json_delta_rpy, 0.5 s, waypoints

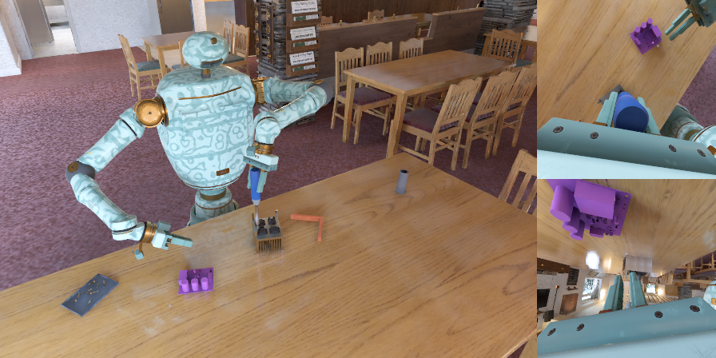R 452 -265 116, 20 83 -52, -96 6 -28, 13. L 479 -18 267, 12 -31 -94, -94 -35 -1, 32. Base. Camera 1409 -492 930, -74 42 -52, 50 86 -2

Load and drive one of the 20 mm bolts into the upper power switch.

{"right": {"position": {"x": -1.1, "y": -113.1, "z": -24.6}, "rotation": {"roll": -22.6, "pitch": -4.3, "yaw": 11.8}}, "left": {"position": {"x": -0.4, "y": -0.2, "z": -2.9}, "rotation": {"roll": -0.1, "pitch": 0.0, "yaw": 0.0}, "grip": 0.00}}
